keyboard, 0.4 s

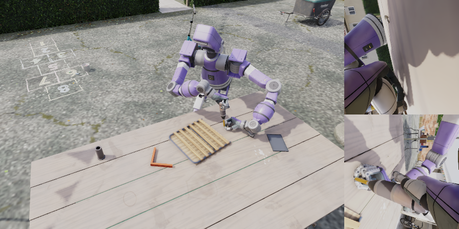R 334 888 1071, 25 58 -77, 94 5 34, 0, tips 71 93 79, 21 36 83, 4 38 72, -12 43 47. L 353 1058 1113, -89 45 0, 0 0 -100, 0, tips 18 -40 105, 19 -53 107, 6 -44 67, -10 -42 60. Base. Camera 1063, -1 64 76, 100 1 0

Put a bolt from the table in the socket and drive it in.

R> f1 s1 L> thumb 1 -2 -1 index 1 1 -1
